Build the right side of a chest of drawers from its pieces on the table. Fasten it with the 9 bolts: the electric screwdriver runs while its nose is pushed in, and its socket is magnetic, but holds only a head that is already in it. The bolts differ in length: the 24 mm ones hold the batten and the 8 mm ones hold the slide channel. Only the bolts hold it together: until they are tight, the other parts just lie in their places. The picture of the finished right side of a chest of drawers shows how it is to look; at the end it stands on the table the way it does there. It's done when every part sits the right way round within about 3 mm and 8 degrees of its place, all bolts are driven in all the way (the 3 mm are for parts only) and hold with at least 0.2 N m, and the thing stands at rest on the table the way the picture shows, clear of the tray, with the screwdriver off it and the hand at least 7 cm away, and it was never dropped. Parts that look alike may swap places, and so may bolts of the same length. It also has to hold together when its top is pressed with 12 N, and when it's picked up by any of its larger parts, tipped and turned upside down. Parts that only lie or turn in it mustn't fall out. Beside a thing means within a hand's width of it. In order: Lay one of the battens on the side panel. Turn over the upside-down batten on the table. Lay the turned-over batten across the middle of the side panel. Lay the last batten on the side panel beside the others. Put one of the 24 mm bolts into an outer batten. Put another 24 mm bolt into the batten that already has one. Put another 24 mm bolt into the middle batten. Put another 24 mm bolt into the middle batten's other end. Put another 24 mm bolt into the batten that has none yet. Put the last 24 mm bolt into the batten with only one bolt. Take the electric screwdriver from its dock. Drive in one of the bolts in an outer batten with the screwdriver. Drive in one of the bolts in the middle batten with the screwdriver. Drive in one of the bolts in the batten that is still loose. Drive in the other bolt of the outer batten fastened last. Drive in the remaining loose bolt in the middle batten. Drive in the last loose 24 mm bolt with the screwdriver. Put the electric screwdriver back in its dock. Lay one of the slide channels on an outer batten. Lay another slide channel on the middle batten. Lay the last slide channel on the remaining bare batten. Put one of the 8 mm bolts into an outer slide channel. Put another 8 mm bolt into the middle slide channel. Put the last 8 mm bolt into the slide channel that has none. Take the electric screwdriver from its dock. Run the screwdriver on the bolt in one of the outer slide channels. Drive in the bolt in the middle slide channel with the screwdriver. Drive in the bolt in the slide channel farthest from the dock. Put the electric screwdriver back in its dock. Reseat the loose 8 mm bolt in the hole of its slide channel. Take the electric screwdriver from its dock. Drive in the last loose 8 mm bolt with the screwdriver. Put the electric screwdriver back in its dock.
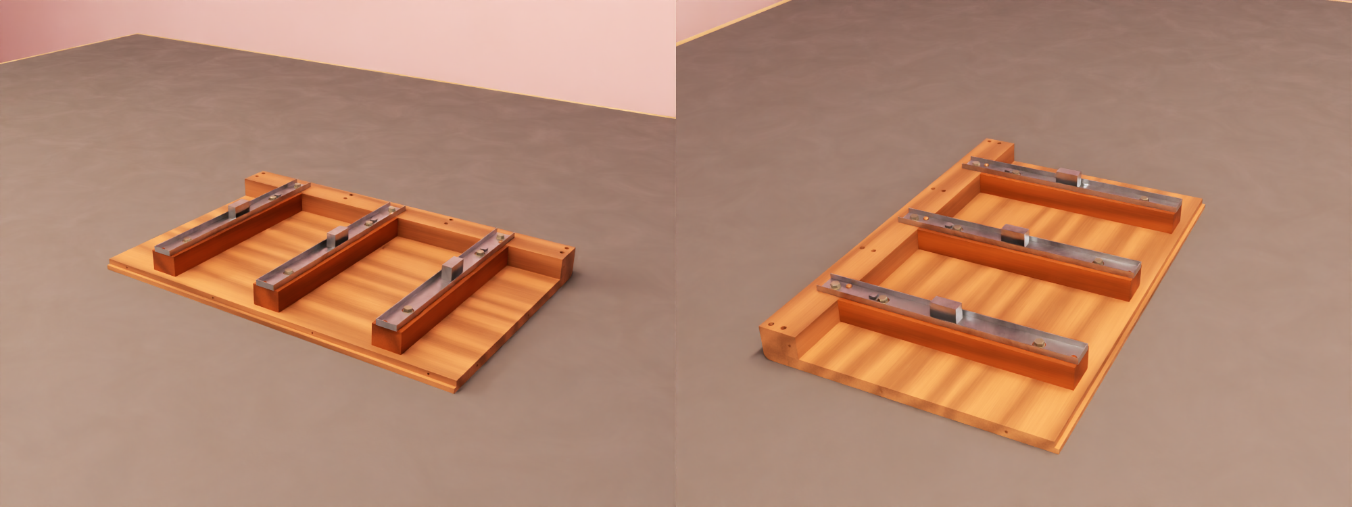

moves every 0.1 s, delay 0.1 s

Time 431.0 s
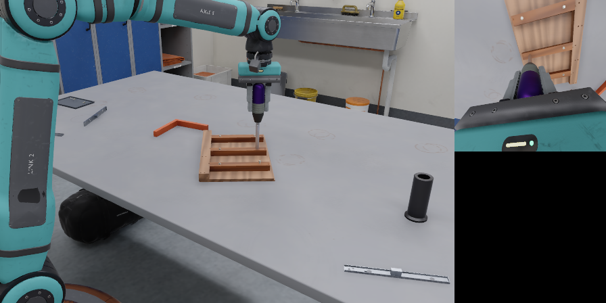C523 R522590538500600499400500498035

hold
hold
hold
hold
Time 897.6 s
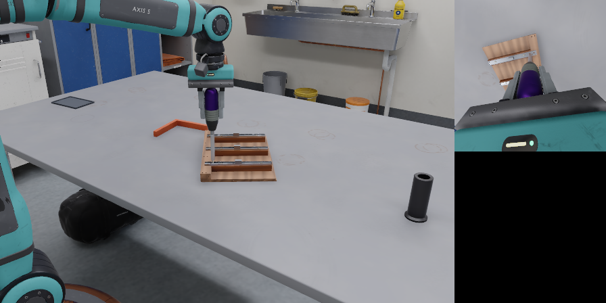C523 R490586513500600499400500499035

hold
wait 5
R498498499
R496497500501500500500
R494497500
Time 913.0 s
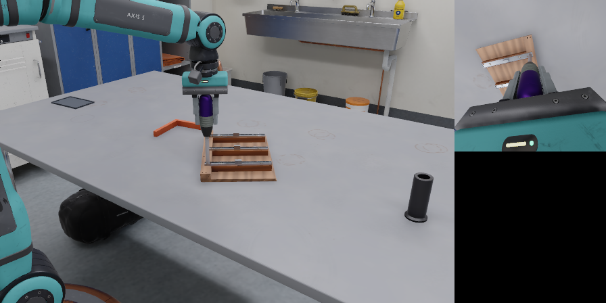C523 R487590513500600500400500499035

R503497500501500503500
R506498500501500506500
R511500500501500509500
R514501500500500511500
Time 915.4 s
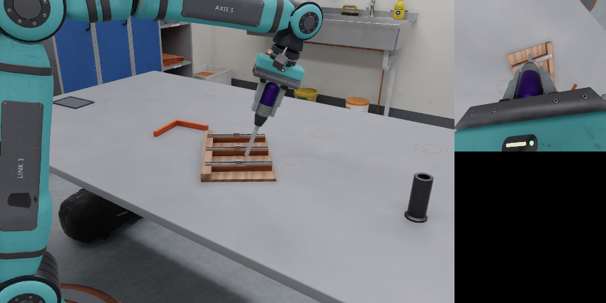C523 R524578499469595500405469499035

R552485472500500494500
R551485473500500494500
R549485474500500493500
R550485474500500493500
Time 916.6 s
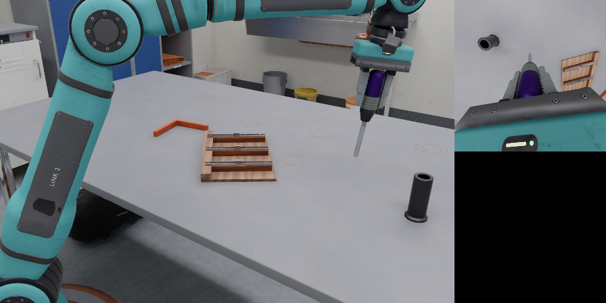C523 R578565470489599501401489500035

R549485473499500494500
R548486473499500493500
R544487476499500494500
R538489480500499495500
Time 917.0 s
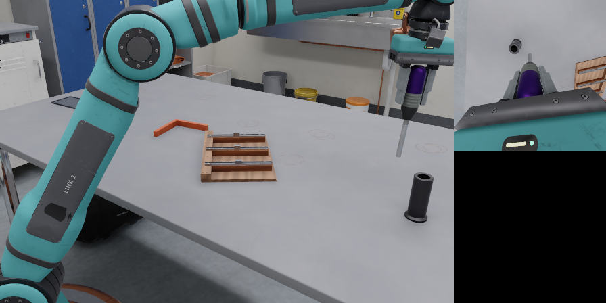C523 R595560460496600500400496500035

R527496487
R515503493500500498500
R505506498
R500505500
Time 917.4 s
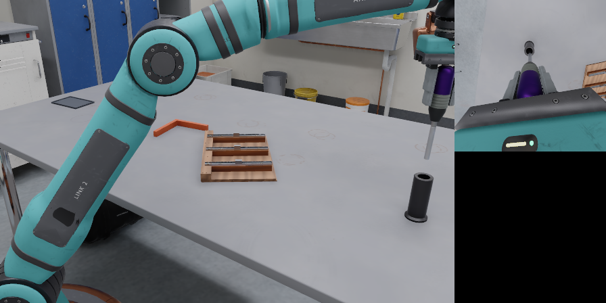C523 R605560455499600501400499500035

hold
hold
R499498500
hold
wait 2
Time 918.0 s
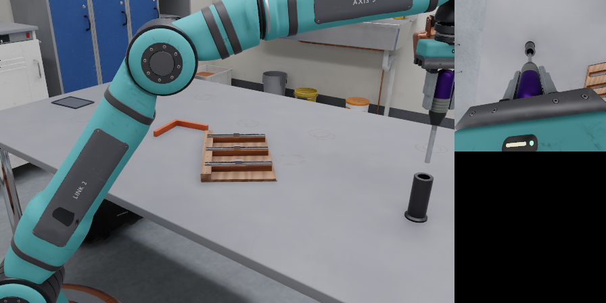C523 R605562455499600500400499500035

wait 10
R498498501
R498500501
R498504501
R498509501500500499500
R498514501
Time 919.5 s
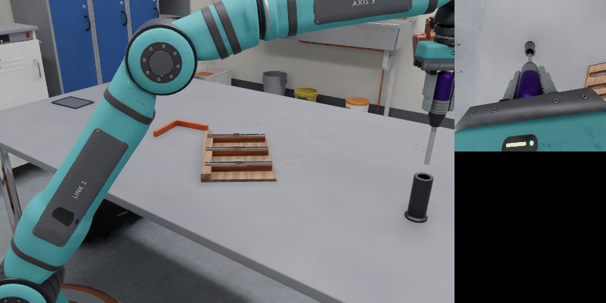C523 R605563455499600500400499500035

R497517502
R497520501
R498525501
R498529500
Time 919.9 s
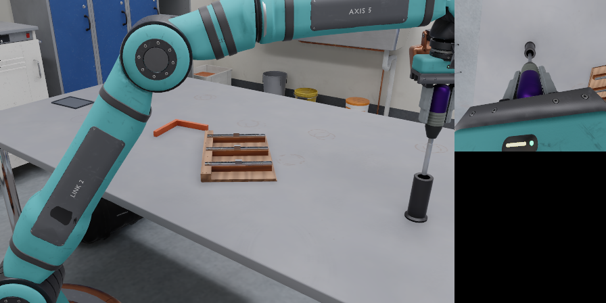C523 R605570456500600500400500500035

R499533501
R498534500
R498533500
R498531500
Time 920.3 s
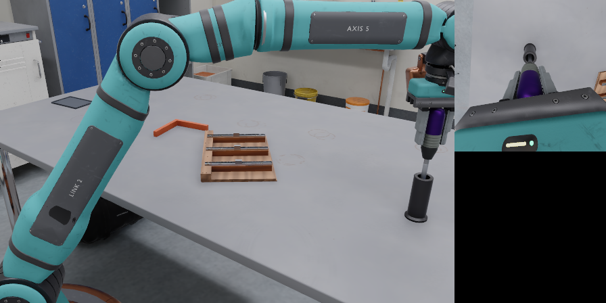C523 R605582456500600500400500500035

R498527500
R498522500
R498514500
R499506500
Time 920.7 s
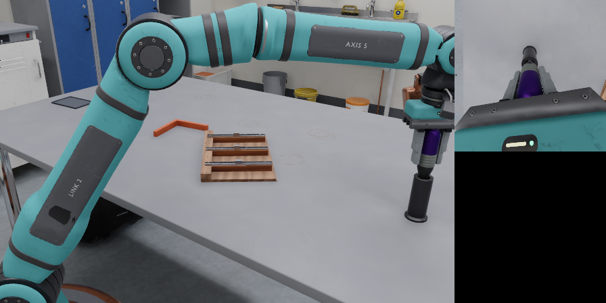C523 R604592456500600500400500500035

hold
R498500501500500500527
hold
hold
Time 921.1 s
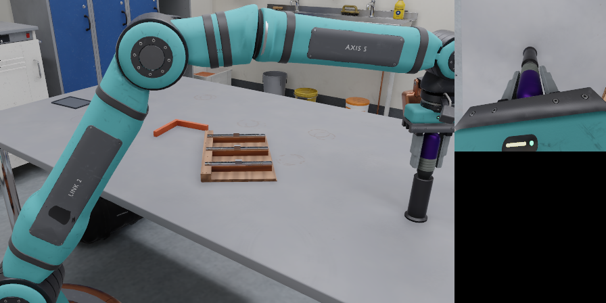C523 R605594455500600500400500500039

hold
R499498500
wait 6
R499491500
R499477500
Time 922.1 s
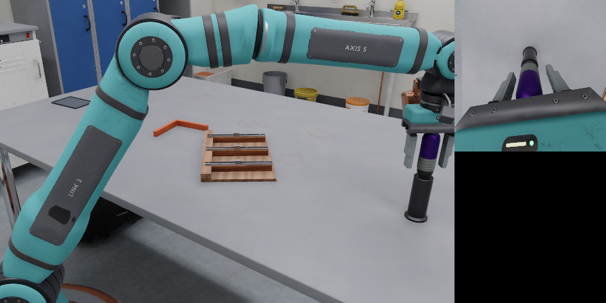C523 R604594456500600500400500500062

R499462500
R499452500
R499450500
R500453501
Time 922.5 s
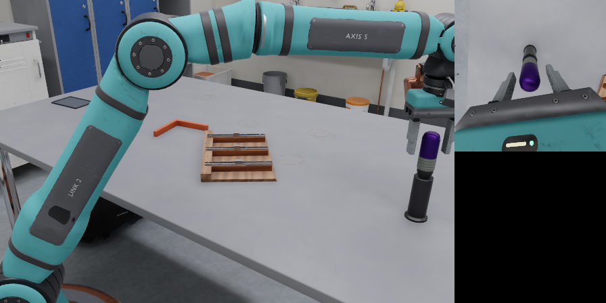C523 R604586456500600500400500500062

R500461501
R500471501
R500482500
R499490500
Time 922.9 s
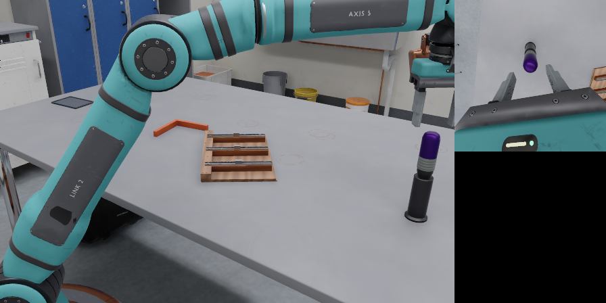C523 R605570456500600500400500500062

hold
hold
hold
hold
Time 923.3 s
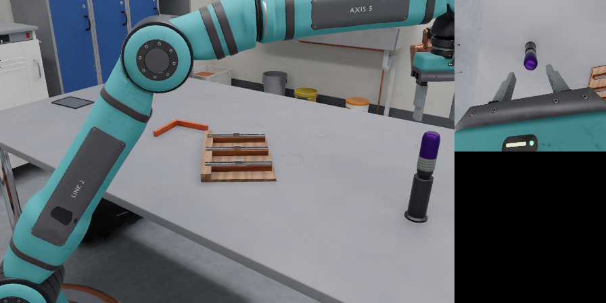C523 R605568456500600500400500500062

hold
hold
hold
hold
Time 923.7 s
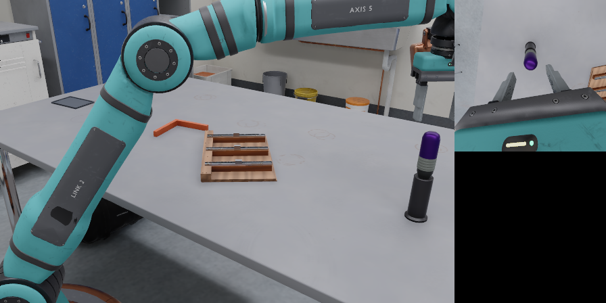C523 R605568456500600500400500500062

hold
hold
hold
hold
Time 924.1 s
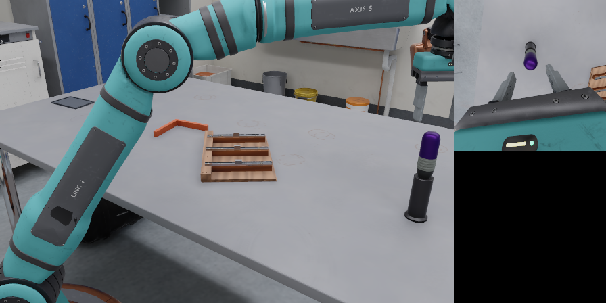C523 R605568456500600500400500500062

done
